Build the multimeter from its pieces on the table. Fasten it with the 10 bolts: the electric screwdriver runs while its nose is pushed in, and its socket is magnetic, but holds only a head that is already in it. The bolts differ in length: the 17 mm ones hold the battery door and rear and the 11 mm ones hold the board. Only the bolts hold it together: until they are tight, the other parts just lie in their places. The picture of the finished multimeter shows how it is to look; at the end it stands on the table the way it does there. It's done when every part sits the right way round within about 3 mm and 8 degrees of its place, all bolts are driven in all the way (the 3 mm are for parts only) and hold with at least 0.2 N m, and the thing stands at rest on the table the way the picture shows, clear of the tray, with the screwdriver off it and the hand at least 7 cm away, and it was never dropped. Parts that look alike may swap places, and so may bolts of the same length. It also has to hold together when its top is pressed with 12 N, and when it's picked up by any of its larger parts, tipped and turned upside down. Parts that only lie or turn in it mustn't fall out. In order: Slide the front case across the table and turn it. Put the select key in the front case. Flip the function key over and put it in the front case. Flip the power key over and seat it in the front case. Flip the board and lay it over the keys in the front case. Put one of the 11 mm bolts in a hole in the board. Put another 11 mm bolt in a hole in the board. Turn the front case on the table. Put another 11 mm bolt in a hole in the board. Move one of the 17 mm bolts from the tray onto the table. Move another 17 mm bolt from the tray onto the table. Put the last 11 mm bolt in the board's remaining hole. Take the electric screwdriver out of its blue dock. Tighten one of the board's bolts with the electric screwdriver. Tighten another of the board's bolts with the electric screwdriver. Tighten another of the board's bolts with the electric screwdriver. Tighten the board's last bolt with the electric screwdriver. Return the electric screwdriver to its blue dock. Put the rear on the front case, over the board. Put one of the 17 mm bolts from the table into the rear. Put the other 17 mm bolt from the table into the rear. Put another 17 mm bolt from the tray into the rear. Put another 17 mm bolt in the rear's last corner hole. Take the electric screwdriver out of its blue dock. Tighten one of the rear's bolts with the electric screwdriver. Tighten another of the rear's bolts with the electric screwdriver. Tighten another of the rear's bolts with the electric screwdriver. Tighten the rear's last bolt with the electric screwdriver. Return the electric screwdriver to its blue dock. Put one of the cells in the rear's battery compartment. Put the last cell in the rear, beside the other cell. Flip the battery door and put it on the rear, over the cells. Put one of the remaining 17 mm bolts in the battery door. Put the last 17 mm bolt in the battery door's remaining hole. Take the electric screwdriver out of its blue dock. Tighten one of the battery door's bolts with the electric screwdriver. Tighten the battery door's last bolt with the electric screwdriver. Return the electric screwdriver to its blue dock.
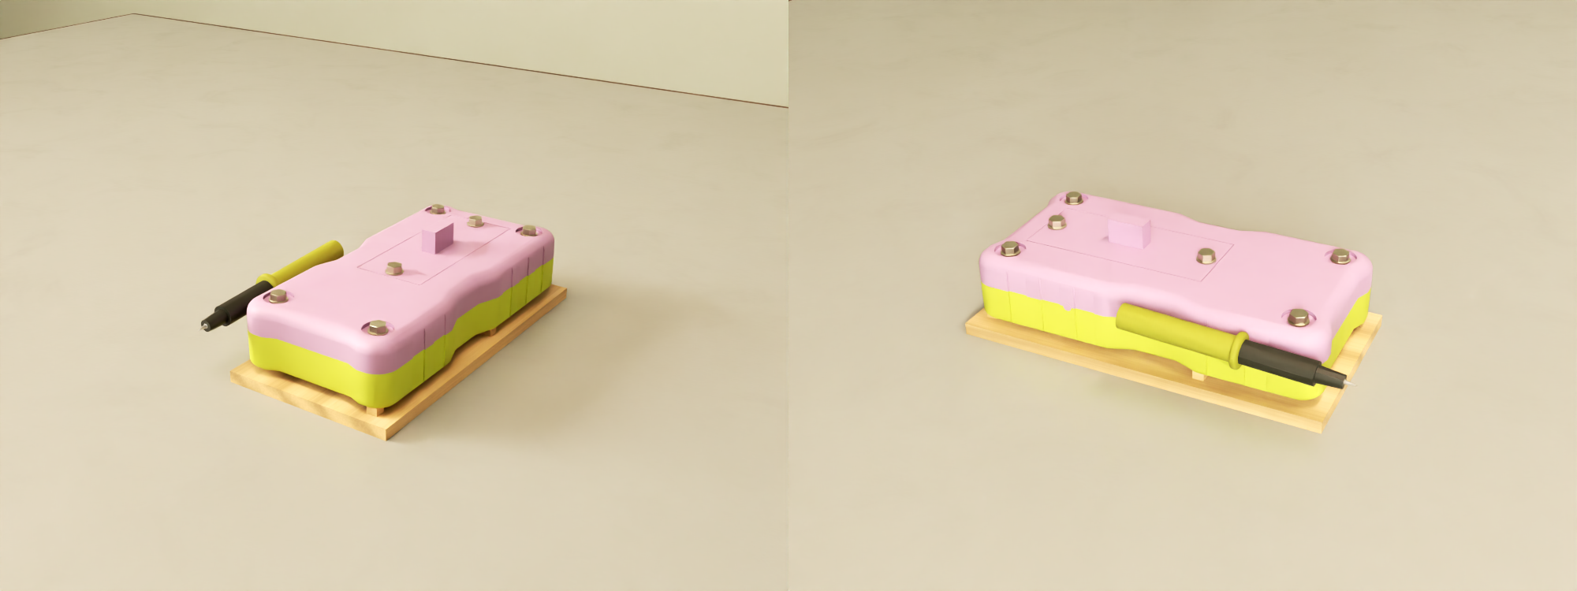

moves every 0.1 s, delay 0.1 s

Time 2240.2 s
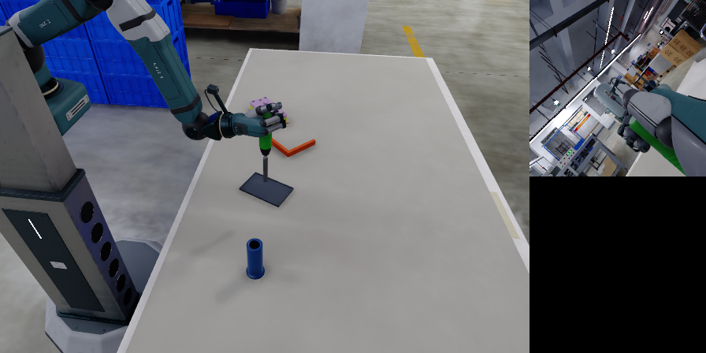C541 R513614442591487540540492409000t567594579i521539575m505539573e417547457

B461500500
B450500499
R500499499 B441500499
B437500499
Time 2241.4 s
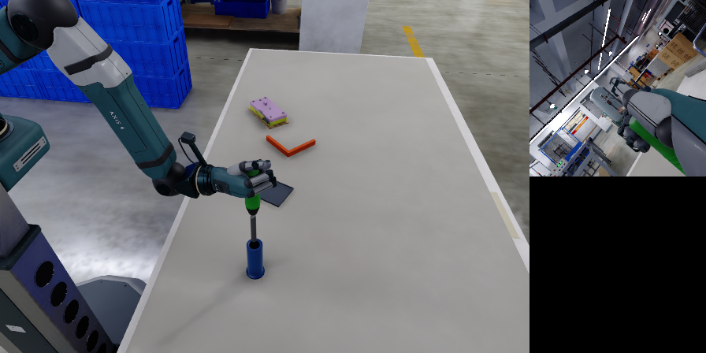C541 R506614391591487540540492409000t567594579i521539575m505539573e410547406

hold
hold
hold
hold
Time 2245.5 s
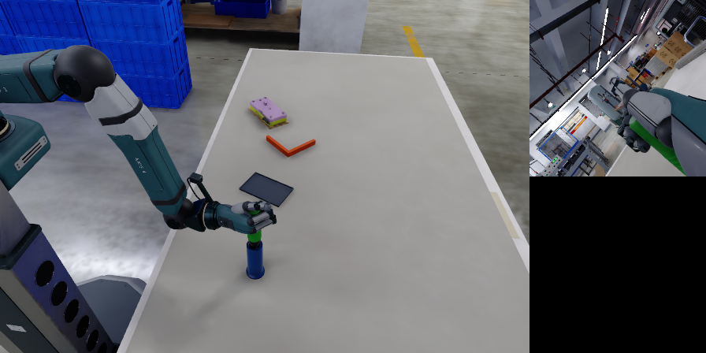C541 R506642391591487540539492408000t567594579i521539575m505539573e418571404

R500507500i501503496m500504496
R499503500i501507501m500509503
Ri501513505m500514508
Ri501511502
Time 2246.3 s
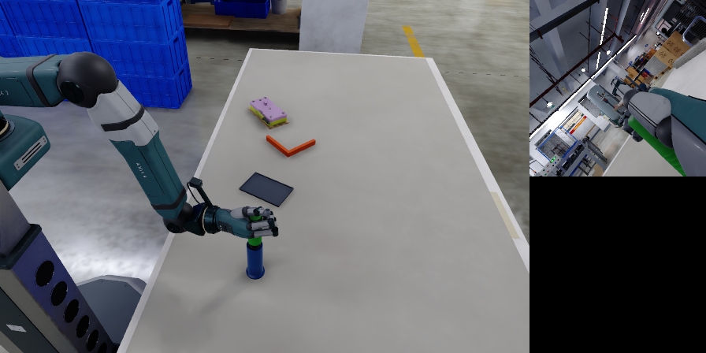C541 R506645391591487540539492408000t565595580i522554584m505556586e419574403

Ri500506506m500502505
Rt501500500i500507509m500508509
Ri500506507m500510508
Ri500506506m500510508
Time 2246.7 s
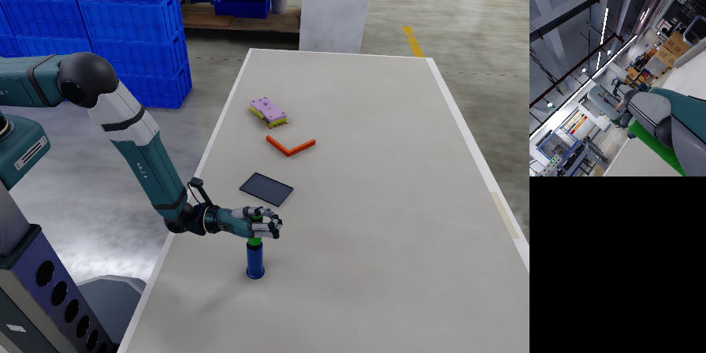C541 R506645391591487540539492408000t564596580i523569597m505568601e419574404

Ri500503504
Rt499500500i500509506m500510506
hold
hold
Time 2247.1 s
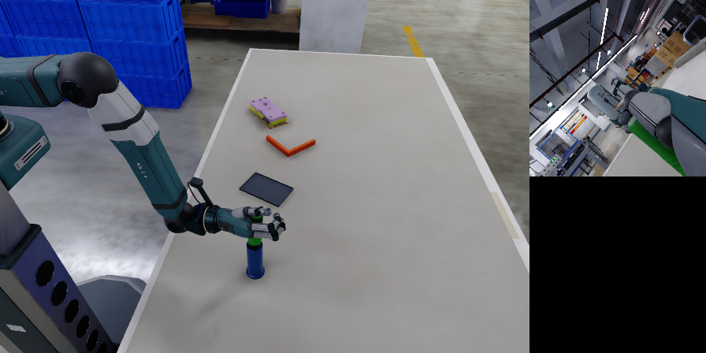C541 R506645391591487540539492408000t564596580i523577604m505580610e419574404

hold
Rm500501500
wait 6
R499499498500500503500
R498499497501501506500
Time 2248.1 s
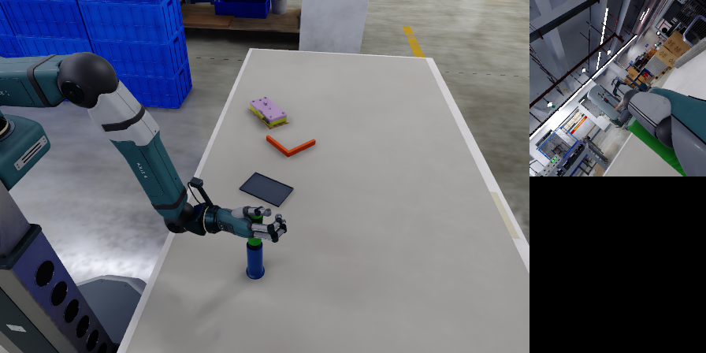C541 R506645391591487540539492408000t564596579i523580605m505584611e419574404

R497499496502501507500
R496499494502501507500
R492499487501502507500
R487498479501504506500
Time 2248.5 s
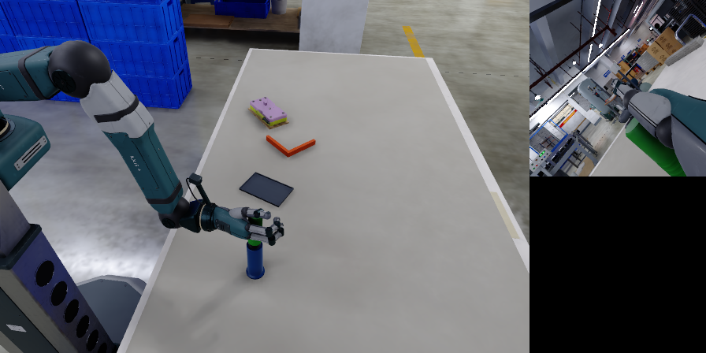C541 R505645389592495538538498408000t564596579i523580605m505584611e418568403

R480499469501506504500
R476498463500507502500
R476489465500507500500
R479478472500506500500
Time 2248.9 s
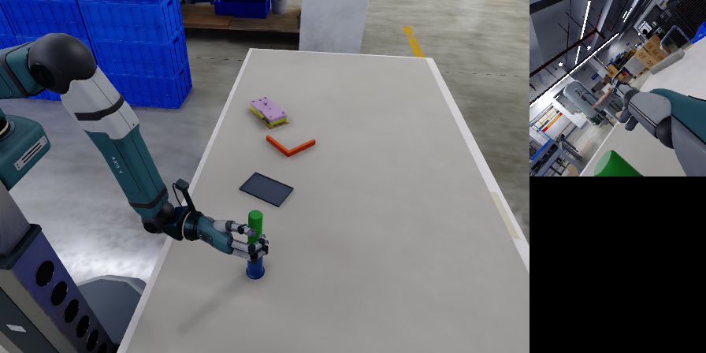C541 R496644376595500530530501405000t564596580i523580605m505584611e414563397

R486471483500504500500
R493471491
R498481496
R500492498
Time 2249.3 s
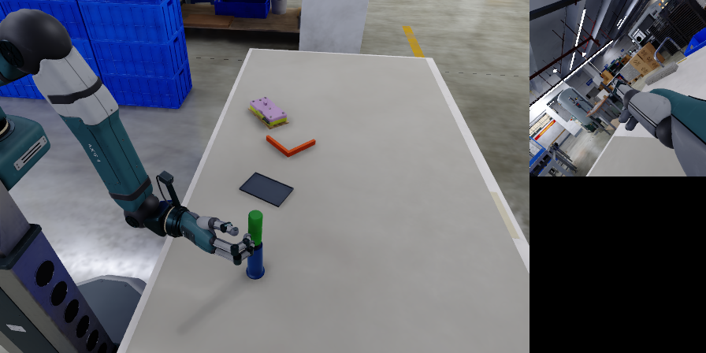C541 R491633369597500525525501403000t564596580i523580605m505584611e409553394

hold
hold
hold
hold
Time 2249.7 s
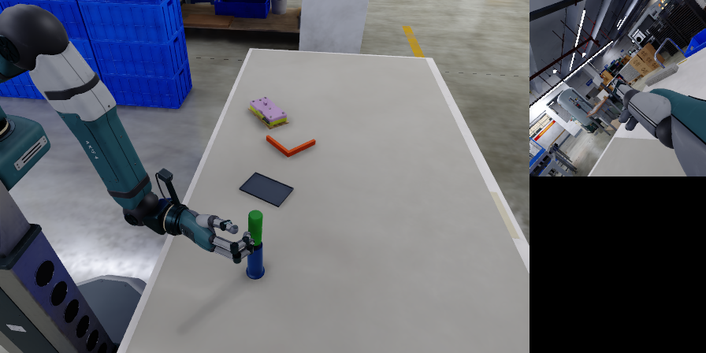C541 R491632369597500525525501403000t564596580i523580605m505584611e408551394

hold
hold
hold
hold
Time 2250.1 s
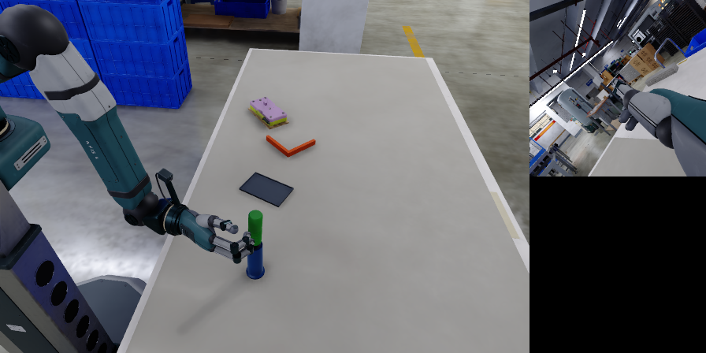C541 R491632369597500525525501403000t564596580i523580605m505584611e408551394

done
